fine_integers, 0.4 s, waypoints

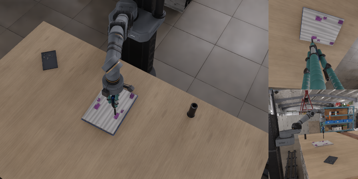R 629 284 210, 2 0 -100, -52 -86 -1, 30. Base. Camera 1206 736 1475, -46 -27 -84, -52 85 2
62937,28427,21025,-30258,8416,-310,3033,0,0,0

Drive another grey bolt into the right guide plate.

62782,28654,21057,-30289,8399,-319,980,0,0,0
